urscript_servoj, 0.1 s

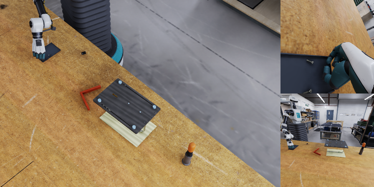R joints -3 31 77 14 -39 16, 407 -504 6, 0 -14 -99, 97 -25 4, 0, tips 17 36 106, 19 58 108, 6 43 74, -10 41 66, -21 39 59. Torso joints 436. Base. Camera 1948 -774 1703, -48 33 -81, 51 86 5
servoj([-0.0586, 0.5407, 1.3394, 0.2388, -0.6746, 0.2754])
rq_move(255)
set_thumb([0.017, 0.036, 0.106])
set_index([0.019, 0.058, 0.108])
set_middle([0.006, 0.043, 0.074])
set_ring([-0.010, 0.041, 0.066])
set_little([-0.021, 0.039, 0.059])
set_torso([0.436])
set_base([0.000, 0.000, 0.0000])

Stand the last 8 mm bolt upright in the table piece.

servoj([-0.0561, 0.5360, 1.3266, 0.2368, -0.6648, 0.2714])
rq_move(253)
set_middle([0.006, 0.043, 0.075])
set_little([-0.021, 0.039, 0.060])
